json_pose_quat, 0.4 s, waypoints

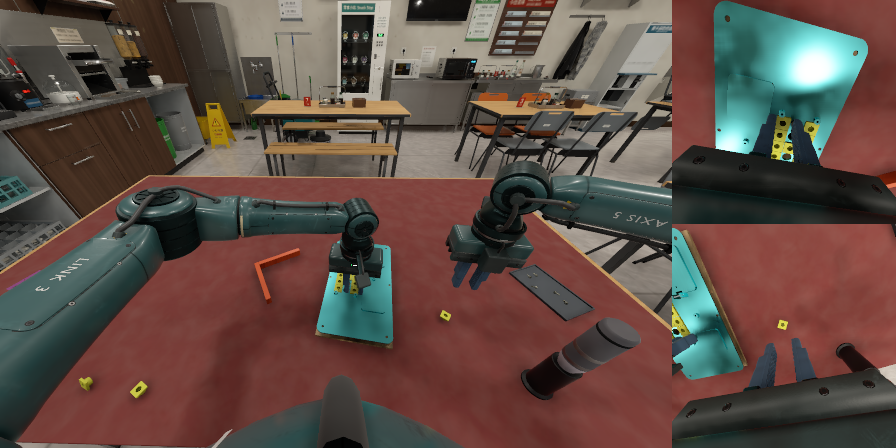R 401 -249 132, 0 0 -100, -15 -99 0, 23. L 451 -35 37, 0 -1 -100, 15 99 -1, 23. Base. Camera 116 2 493, 79 2 -61, 2 -100 0
{"right": {"position": [0.401, -0.249, 0.132], "rotation": [0.000, 0.997, -0.075, 0.002], "gripper": 0.023}, "left": {"position": [0.451, -0.035, 0.037], "rotation": [0.002, -0.076, -0.997, 0.004], "gripper": 0.023}, "base": [0.000, 0.000, 0.000]}

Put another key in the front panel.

{"right": {"rotation": [0.000, 0.997, -0.074, 0.003]}, "left": {"position": [0.451, -0.035, 0.107]}}
